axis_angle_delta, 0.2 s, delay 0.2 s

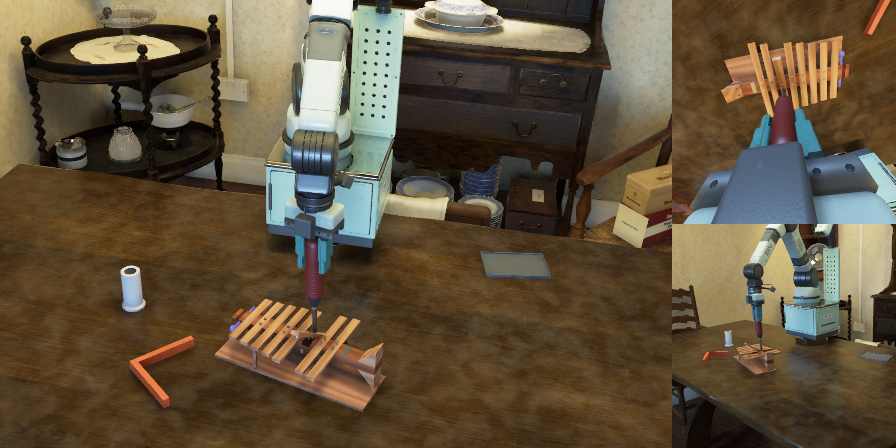R 438 64 227, -2 1 -100, -25 -97 -1, 32. Camera 1684 339 1072, -84 -16 -51, -21 98 4

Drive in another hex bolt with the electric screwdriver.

position: -0.1 0.0 0.1; gripper: 0.0
